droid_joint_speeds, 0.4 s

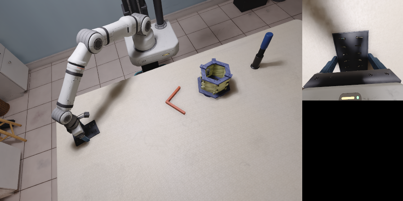R joints 44 59 63 0 58 -151, 559 -486 13, 0 0 -100, 96 29 0, 96. Torso joints 419. Base. Camera 1062 -42 937, -53 -2 -85, 23 96 -17

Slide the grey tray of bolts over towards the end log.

[-0.06, -0.07, 0.09, 0.00, -0.02, -0.02, 0.25, 0.001, 0.000, 0.000, 0.000]
